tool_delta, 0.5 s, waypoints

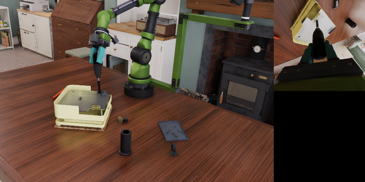R -170 362 1160, -11 82 -56, 78 -28 -57, 37. Camera 1362, 2 40 92, 100 -5 0

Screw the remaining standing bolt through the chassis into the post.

R500503499485500459490
